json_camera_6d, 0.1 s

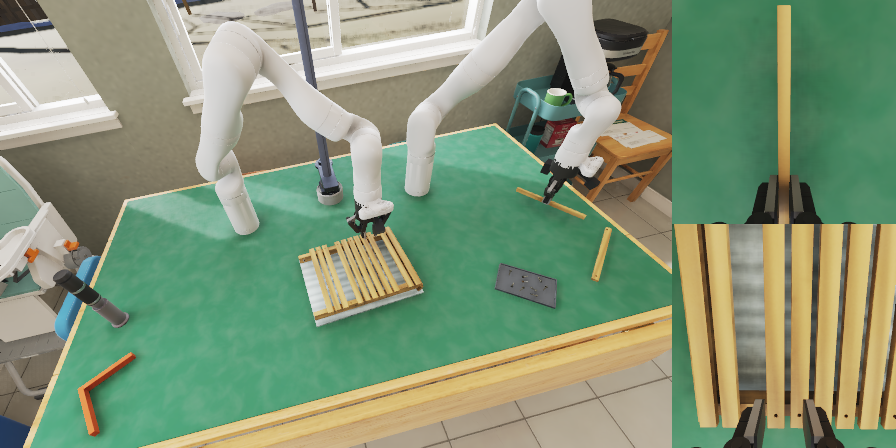R 102 20 935, 11 66 74, -95 28 -11, 27. L 705 -91 1017, 9 69 72, -72 54 -43, 6. Camera 795, -10 -69 -72
{"right": {"position": [0.102, 0.020, 0.935], "rotation": [0.282, 0.697, -0.659, -0.953, 0.281, -0.111], "gripper": 0.027}, "left": {"position": [0.705, -0.091, 1.017], "rotation": [0.687, 0.483, -0.543, -0.722, 0.540, -0.432], "gripper": 0.006}}

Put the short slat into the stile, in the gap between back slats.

{"right": {"position": [0.081, 0.004, 0.908], "rotation": [0.276, 0.654, -0.704, -0.946, 0.315, -0.077], "gripper": 0.031}, "left": {"position": [0.678, -0.096, 0.997], "rotation": [0.751, 0.453, -0.480, -0.659, 0.551, -0.512], "gripper": 0.000}}
